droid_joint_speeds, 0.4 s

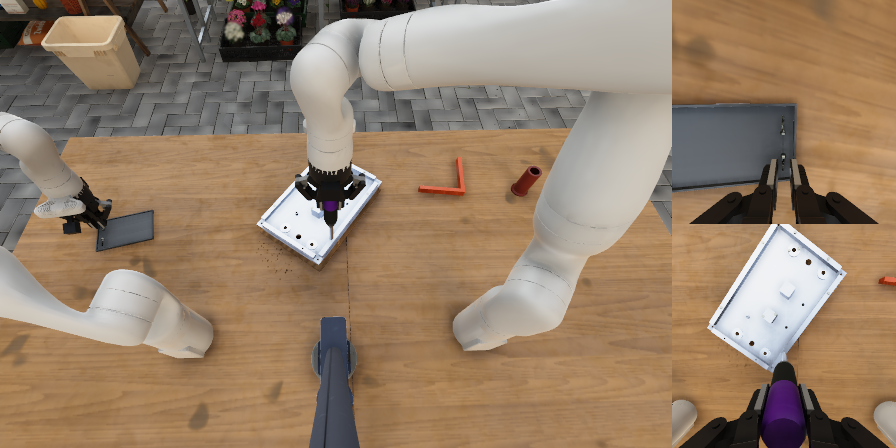R joints 51 15 -7 101 3 62 -59, 277 0 243, 2 1 -100, 0 -100 -1, 31. L joints -80 58 -65 113 72 62 144, 357 629 45, -3 12 -99, -23 96 13, 12. Camera -94 -2 808, 49 -1 -87, -2 -100 0

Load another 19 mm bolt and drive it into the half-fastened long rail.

[0.00, 0.02, 0.00, 0.03, 0.00, -0.05, 0.00, 0.99, 0.00, 0.00, 0.00, 0.00, 0.00, 0.00, 0.00, 0.85]
